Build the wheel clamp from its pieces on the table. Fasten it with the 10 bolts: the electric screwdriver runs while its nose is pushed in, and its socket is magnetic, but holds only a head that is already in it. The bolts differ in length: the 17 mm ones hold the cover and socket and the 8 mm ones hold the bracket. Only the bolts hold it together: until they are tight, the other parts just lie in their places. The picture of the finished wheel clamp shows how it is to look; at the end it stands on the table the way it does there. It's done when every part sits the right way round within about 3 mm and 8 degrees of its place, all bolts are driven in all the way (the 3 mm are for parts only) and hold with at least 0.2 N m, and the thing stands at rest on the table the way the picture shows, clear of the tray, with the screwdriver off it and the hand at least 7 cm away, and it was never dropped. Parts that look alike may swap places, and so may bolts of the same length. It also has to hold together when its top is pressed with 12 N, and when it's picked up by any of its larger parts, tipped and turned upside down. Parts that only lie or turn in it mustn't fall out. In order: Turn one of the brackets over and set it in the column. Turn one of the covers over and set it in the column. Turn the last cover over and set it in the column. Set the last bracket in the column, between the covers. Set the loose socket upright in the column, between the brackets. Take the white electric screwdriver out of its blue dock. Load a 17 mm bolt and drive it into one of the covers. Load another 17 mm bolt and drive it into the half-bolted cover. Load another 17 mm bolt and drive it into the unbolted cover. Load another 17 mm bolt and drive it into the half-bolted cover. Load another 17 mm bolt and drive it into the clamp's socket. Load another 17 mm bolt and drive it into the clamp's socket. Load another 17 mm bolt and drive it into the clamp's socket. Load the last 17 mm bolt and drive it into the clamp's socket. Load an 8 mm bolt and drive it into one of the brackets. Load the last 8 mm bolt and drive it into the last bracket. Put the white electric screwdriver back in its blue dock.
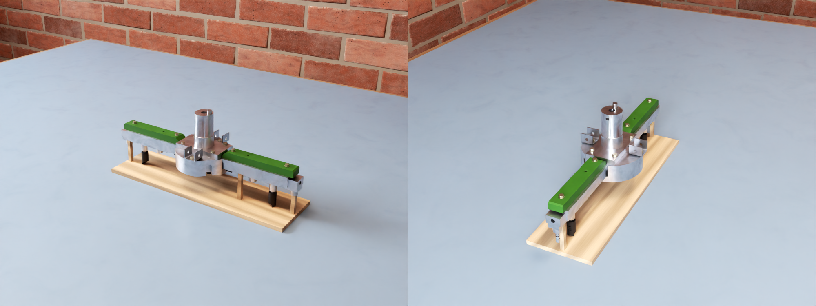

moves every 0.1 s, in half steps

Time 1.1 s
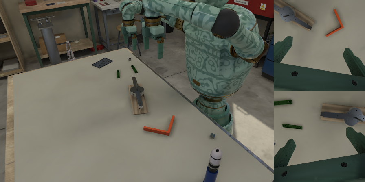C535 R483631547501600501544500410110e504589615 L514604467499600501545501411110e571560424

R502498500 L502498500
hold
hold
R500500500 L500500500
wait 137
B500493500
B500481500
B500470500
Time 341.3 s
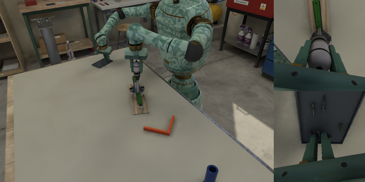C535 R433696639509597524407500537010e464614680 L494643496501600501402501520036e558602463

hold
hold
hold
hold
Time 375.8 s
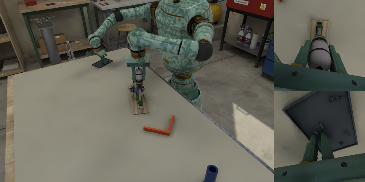C535 R429696627521597516439500579009e459615668 L497643475501600500400501503036e567601460

hold
hold
hold
hold
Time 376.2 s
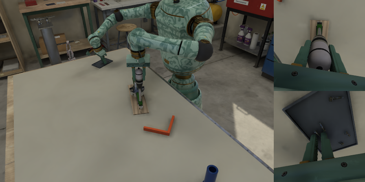C535 R429696627521597516439500579009e459615668 L497643475501600500400501503036e567601460

hold
hold
hold
hold
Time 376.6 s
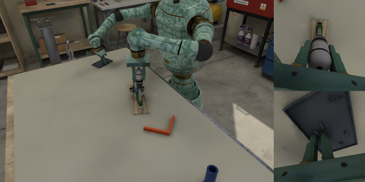C535 R429696627521597516439500579009e459615668 L497643475501600500400501503036e567601460

hold
hold
hold
hold
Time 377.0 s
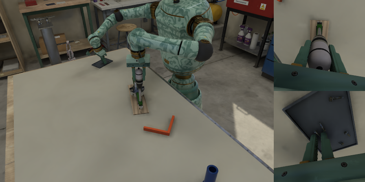C535 R429696627521597516439500579009e459615668 L497643475501600500400501503036e567601460

hold
hold
hold
hold
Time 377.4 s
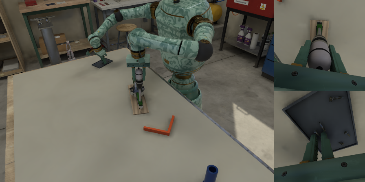C535 R429696627521597516439500579009e459615668 L497643475501600500400501503036e567601460

hold
hold
hold
hold
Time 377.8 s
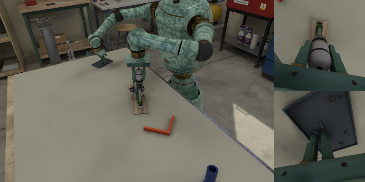C535 R429696627521597516439500579009e459615668 L497643475501600500400501503036e567601460

hold
R500504500500500500497
hold
L500506500
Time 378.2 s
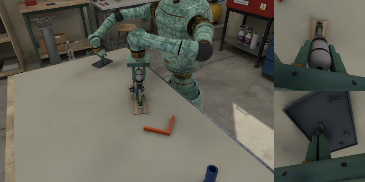C535 R429696627521597516439500579003e459615668 L497644475501600500400501503036e567601460

hold
hold
R500504500500500500495
hold
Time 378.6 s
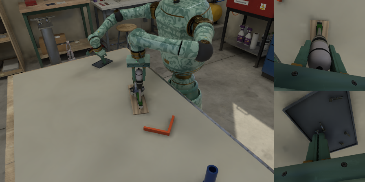C535 R429696627521597516439500580001e459615668 L497644475501600500400501503036e567601460

hold
hold
hold
hold
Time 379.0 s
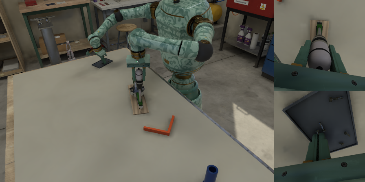C535 R429696627521597516439500580002e459615668 L497644475501600500400501503036e567601460

hold
hold
L500504500
hold
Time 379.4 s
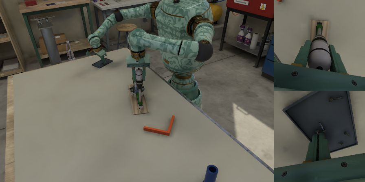C535 R429696627521597516439500580002e459615668 L497644475501600500400501503036e567601460

hold
hold
hold
hold
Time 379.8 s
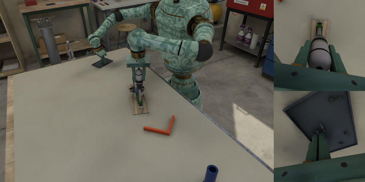C535 R429696627521597516439500580002e459615668 L497644475501600500400501503036e567601460

hold
R500498500 L500504500
R500478500500498500500 L500508500
R504458492494494498500 L500510500
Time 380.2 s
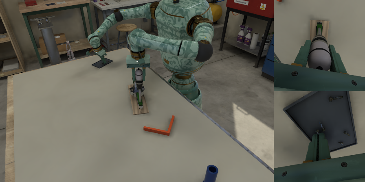C535 R429695627520597516439500579002e459614668 L497644475501600500400501503036e567601460

R515452466480486493500
R526458443468476489500
R532470425458468487500
R536482417450464487500
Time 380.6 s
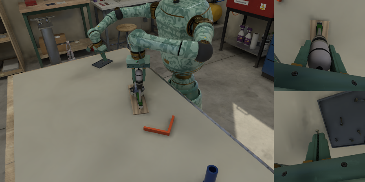C535 R433686616525597499427520566002e460612671 L497645475501600500400501503036e567601460

R538484415446462488500
R538482413444464494500
R538480413444466498500 L500506500
R536480413444466500500
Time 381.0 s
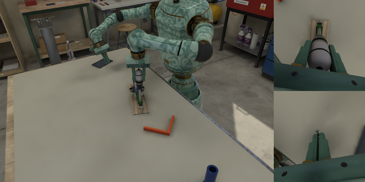C535 R442682597534589470415543530002e461617671 L497645475501600500400501503036e567601460

R536480413442468504500
R536480413442470508500
R536480415442472510500
R536480415442476514500 L500506500
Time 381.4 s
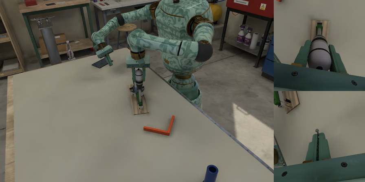C535 R449678578540573444410542490002e462624669 L497645475501600500400501503036e567601460

R536478415440478516500
R534478417441480518500
R532478421443484520500 L500508500
R530478429447488521500
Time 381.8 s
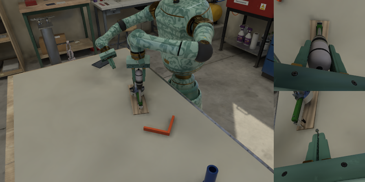C535 R456673559542550424409519462002e465635665 L497645475501600500400501503036e567601460

R524484445460492517500
R515490464474496511500
R506494484486498506500
hold
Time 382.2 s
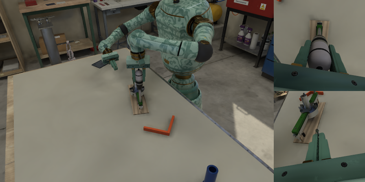C535 R460671551541537417410501456002e467641662 L497645475501600500400501503036e567601460

hold
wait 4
R500500498
L502502500502498500500
R500500500 L502498500502494500500
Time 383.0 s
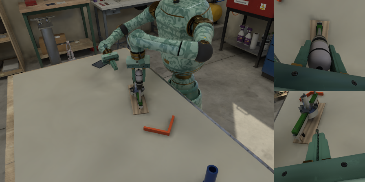C535 R460671551541537417410501456002e467642662 L497645475501600500400501503036e567601460

L502486500502492500500
L502472500500494500500
L502470500500496500500
hold
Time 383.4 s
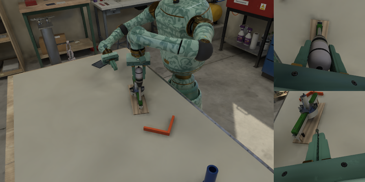C535 R459671551541537417410501456002e467642662 L497641475501600501400501498036e567599460

hold
hold
hold
hold
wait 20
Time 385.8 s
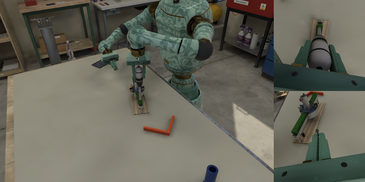C535 R459671551541537417410501456002e467642662 L497640475501600501400501498036e567599460

hold
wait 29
L500488502
L500470504
L493458518
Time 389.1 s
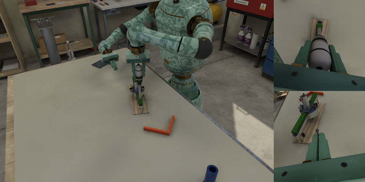C535 R459671551541537417410501456002e467642662 L497637475501600501400501498036e566598461

L477462547500502500500
L462474573500504500500
L456480585498504500500e433498524
Re496496502 L458484587498504500500
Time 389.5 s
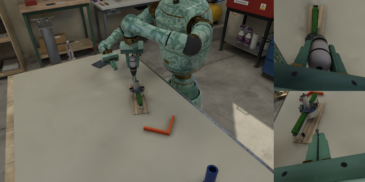C535 R459671551541537417410501456002e467642662 L488632491501600500400501500036e555595465

L458484585500506498500
L458482587
L460484587500504500500
L460484587500504500500
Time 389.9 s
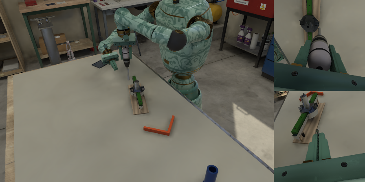C535 R459671551541537417410501456002e467641662 L479629510503600499400503504036e540593474

L458484587500504500500
L458484585500506500500
L456482585
L456482585500504500500
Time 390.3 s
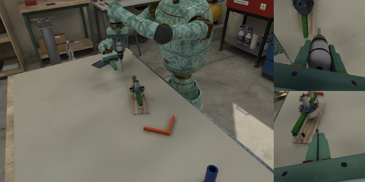C535 R459671551541537417410501456002e467641662 L470626529504600499400504507036e527589487

L456484585500504500500
L458484585500506502500
L460484583
L464486573498504502500
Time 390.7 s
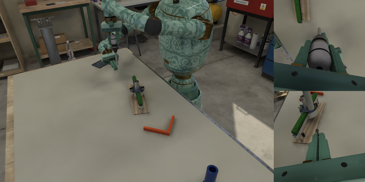C535 R459671551541537417410501456002e467641662 L460623547504600499401504510036e517586505

L472488553
L483492532500502500500
L494494512
hold
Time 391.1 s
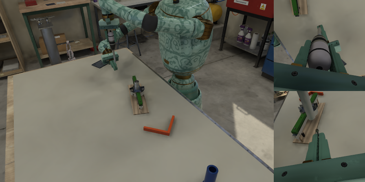C535 R459671551541537417410501456002e467641662 L457622553504600498401504512036e514584515

hold
hold
hold
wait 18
R502486502
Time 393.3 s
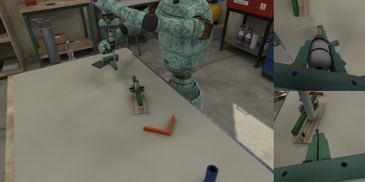C535 R459671551541537417410501456002e467641663 L457622553504600498401504512036e514584514

R500470502
R500466502
R502474502
R502484500
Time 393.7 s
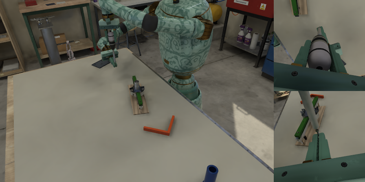C535 R459665551541537417410501456002e466638664 L457622553504600498401504512036e514584514

R502490500
R502496500
hold
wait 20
R502496500
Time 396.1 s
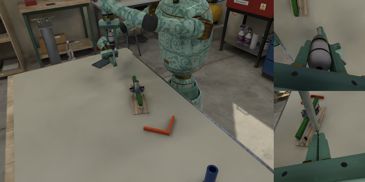C535 R459664551541537417410501456002e465638664 L457622553504600498401504512036e514584514

R502494500
R500494502
R500494502
R500494500
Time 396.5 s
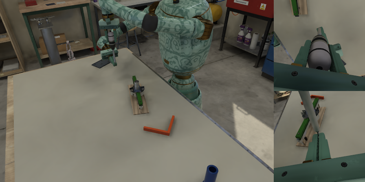C535 R459663551541537417410501456002e465638664 L457622553504600498401504512036e514584514

R502494500
hold
R502498500
R502500500
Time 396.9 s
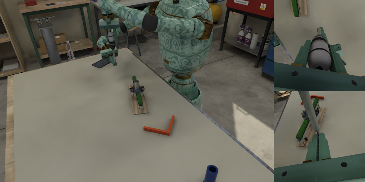C535 R459663551541537417410501456002e465637664 L457622553504600498401504512036e514584514

hold
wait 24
R502496500
hold
hold
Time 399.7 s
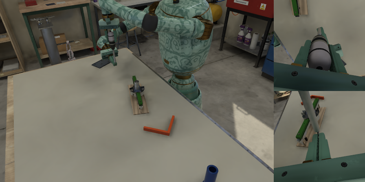C535 R459663551541537417410501456002e465637664 L457622553504600498401505512036e514584515

L500498502502510502500
L500498502502520502500
L502498500502508502500e498508498
Re500500498 L502498500500486502500
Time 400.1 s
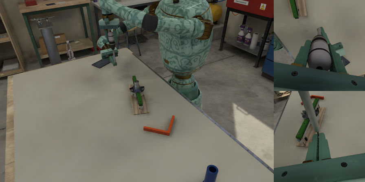C535 R459663551541537417410501456002e465637664 L457622553504600498402505519036e514584514

L502498500500474502500
L500500500500472502500
L498494500500474502500
L502496502500478502500
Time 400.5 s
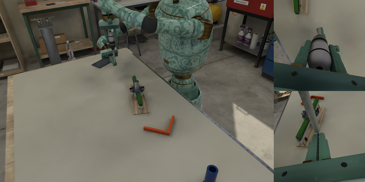C535 R459663551541537417410501456002e465637664 L457622553504600499400504499036e513586514

L502496502500484502500
hold
hold
R502498500
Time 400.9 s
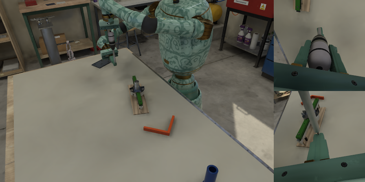C535 R459663551541537417410501456000e465637664 L457622553504600499400504492036e513586514

hold
hold
hold
hold
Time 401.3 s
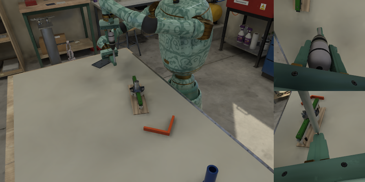C535 R459663551541537417410501456000e465637664 L457622553504600498400503492036e513586514

hold
hold
hold
hold
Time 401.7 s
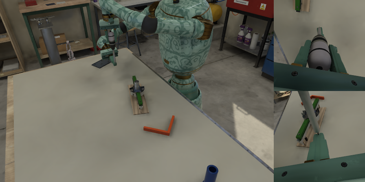C535 R459663551541537417410501456000e465637664 L457622553504600499400504492036e513586514

hold
hold
hold
hold
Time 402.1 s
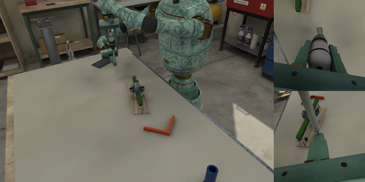C535 R459663551541537417410501456000e465637664 L457622553504600499400504492036e513586514

hold
hold
hold
hold
